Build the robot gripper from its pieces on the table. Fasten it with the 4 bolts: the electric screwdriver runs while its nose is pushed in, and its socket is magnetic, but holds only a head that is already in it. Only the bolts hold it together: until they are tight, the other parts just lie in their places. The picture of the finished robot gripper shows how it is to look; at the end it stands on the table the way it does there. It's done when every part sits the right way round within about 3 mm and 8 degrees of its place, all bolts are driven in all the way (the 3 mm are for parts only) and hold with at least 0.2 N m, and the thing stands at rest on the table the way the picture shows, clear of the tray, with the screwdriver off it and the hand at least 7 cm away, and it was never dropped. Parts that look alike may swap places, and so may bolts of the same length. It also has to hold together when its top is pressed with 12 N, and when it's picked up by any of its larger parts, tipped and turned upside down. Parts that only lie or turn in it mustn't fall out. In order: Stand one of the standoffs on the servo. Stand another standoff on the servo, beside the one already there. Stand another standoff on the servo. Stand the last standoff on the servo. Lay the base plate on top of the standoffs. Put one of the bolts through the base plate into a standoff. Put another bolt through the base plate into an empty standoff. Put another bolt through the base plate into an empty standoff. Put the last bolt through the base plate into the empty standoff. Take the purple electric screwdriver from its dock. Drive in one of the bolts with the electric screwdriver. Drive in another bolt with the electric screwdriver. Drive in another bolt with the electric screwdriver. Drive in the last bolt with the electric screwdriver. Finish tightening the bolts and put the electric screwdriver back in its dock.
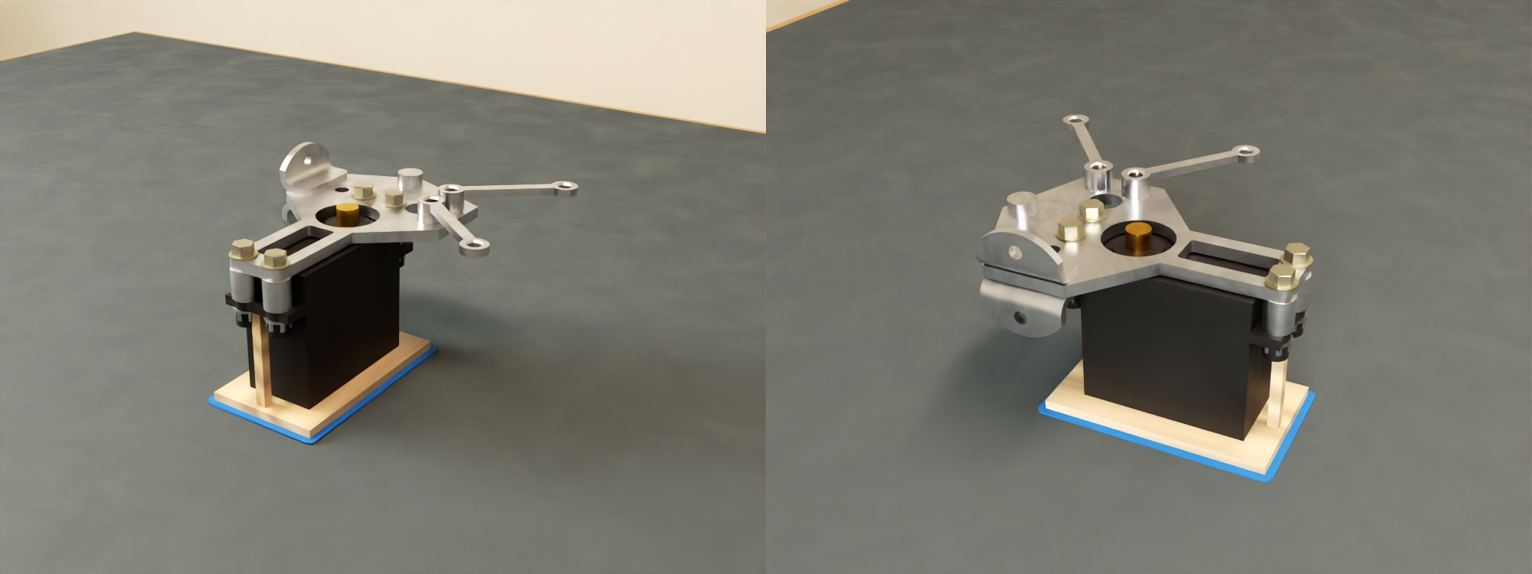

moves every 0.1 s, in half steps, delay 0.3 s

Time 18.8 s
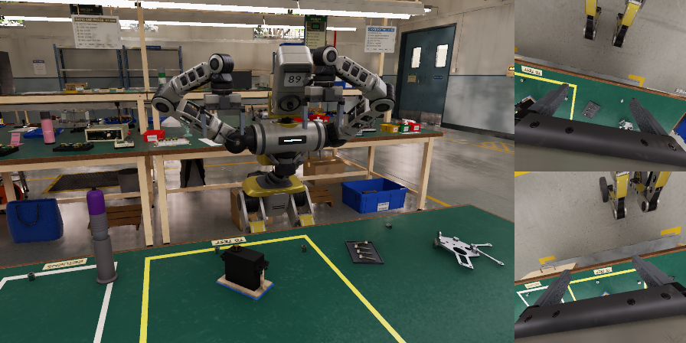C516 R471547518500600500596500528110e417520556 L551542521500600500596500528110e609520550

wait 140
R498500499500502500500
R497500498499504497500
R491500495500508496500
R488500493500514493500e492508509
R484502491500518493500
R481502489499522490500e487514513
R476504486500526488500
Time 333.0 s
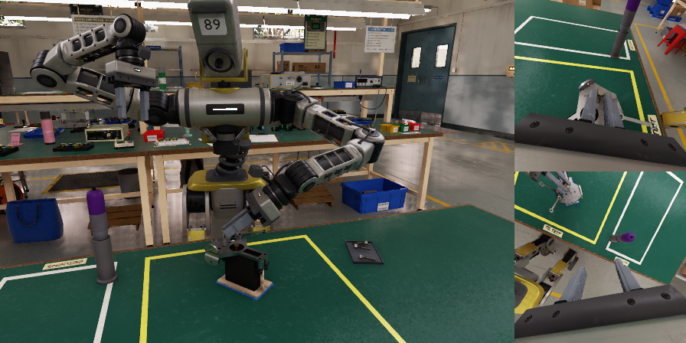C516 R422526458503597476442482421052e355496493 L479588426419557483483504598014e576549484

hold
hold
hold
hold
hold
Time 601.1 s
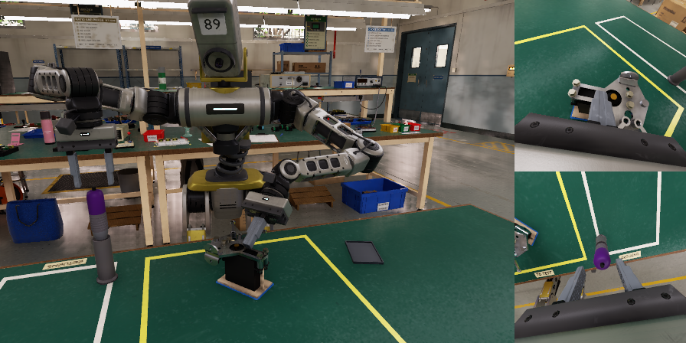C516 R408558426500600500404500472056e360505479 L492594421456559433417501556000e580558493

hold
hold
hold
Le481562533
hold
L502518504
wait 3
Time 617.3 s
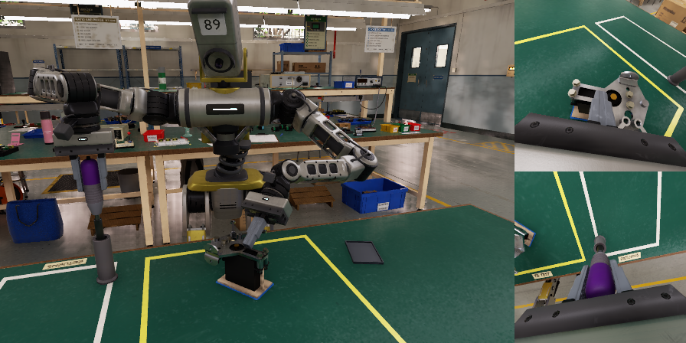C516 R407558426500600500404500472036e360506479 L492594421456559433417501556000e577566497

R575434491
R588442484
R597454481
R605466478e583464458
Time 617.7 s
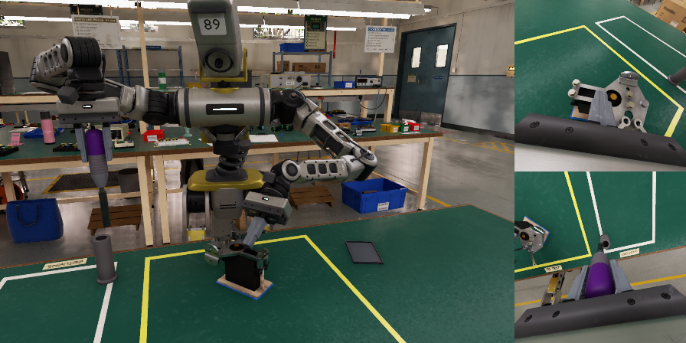C516 R414542425500600500404500472036e364499477 L492594421456559433417501556000e577566497

R611476481
R609482485
R607488484
R609492480
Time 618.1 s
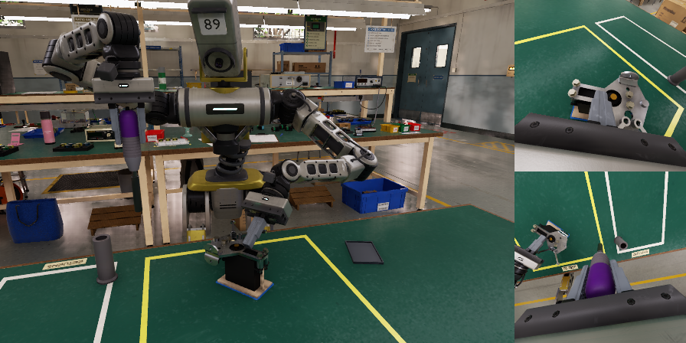C516 R436533421500600501404500472036e380491468 L492594421456559433417501556000e577566497

R612500480
R613508481
R613516481
R613524478
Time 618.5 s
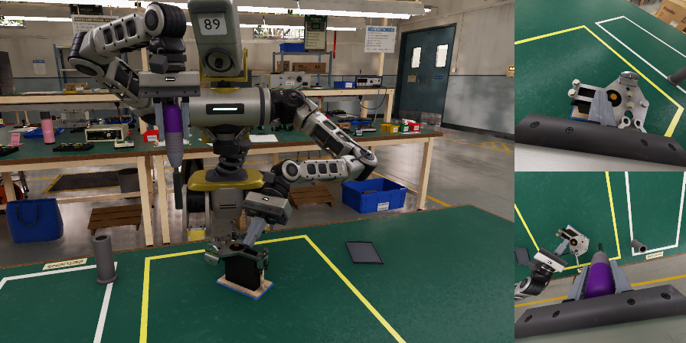C516 R459531418500600501404500472036e400488461 L492594421456559433417501556000e577566497

R609532476
R600542475
R585552478
R559558486
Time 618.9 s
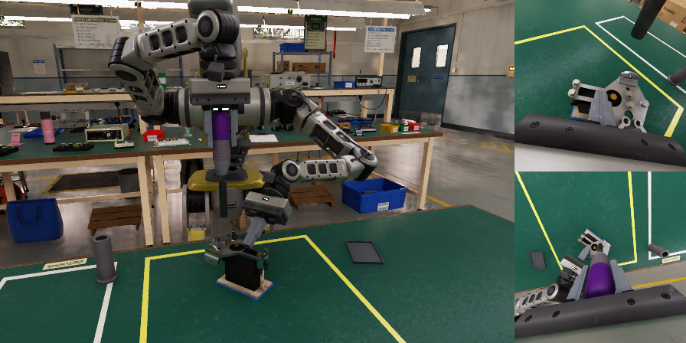C516 R484535414500600501404500472036e424491457 L492594421456559433417501556000e577566497

R532558493
R509548496
R500534500
hold
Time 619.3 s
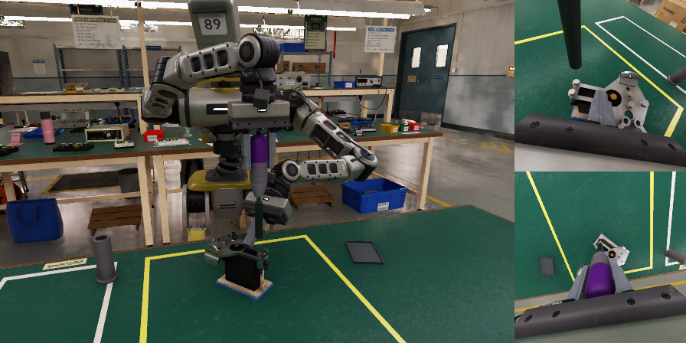C516 R500546411500600501404500472036e447501459 L492594421456559433417501556000e577566497

R498502499
hold
hold
hold
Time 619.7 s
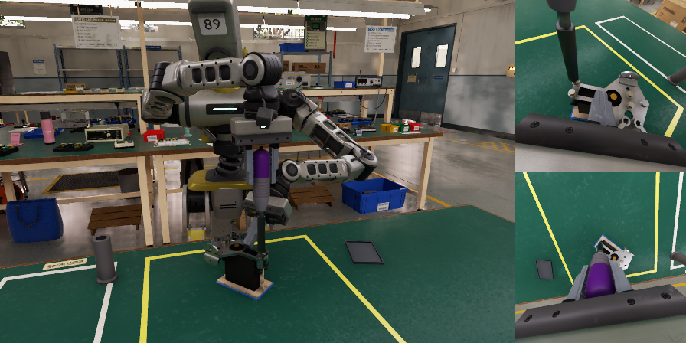C516 R501552411500600500404500472036e446504458 L492594421456559433417501556000e577566497

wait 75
R500500500
R499504502
R496508502
R496508502
R499508502
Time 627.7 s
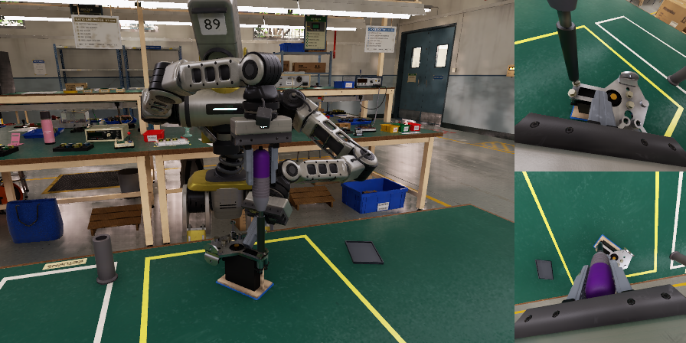C516 R500552411500600500404500472036e446504458 L492594421456559433417501556000e577566497

R500510500
R499510497
R499510497
R499508497
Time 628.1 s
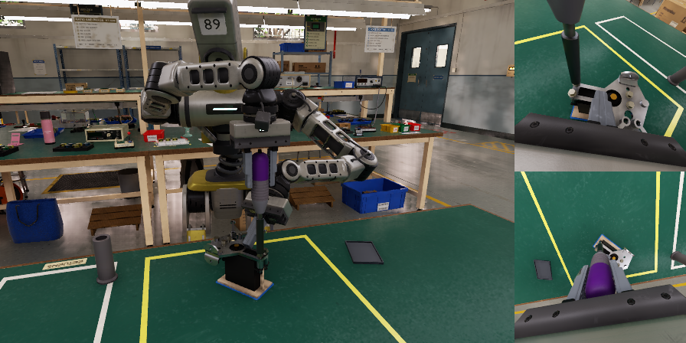C516 R500554412500600500404500472036e444504457 L492594421456559433417501556000e577566497

R501510498
L502520501
hold
hold
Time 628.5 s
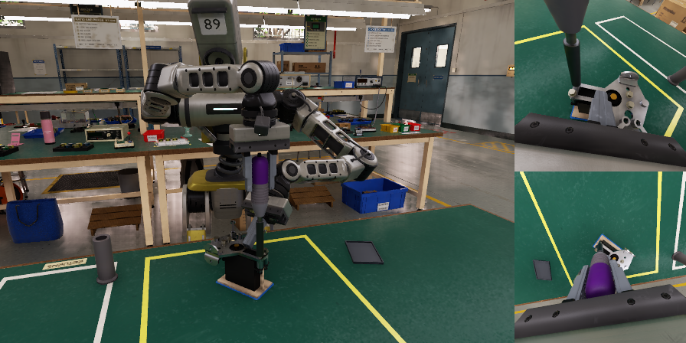C516 R500556412500600501404500472036e444505456 L492594421456559433417501556000e577566497

R499508497
hold
R501508498
hold
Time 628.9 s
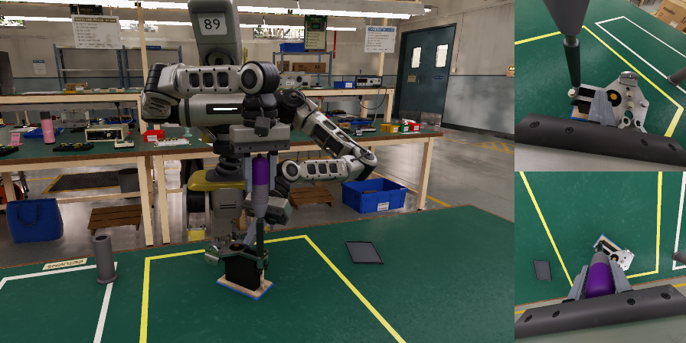C516 R500556412500600501404500472036e444505456 L492594421456559433417501556000e577566497

R501508498
hold
R499510497
hold
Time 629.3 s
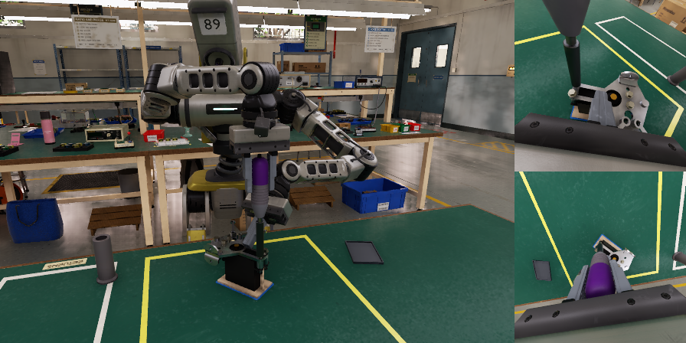C516 R500557412500600501404500472036e444505456 L492594421456559433417501556000e577566497

hold
hold
hold
hold
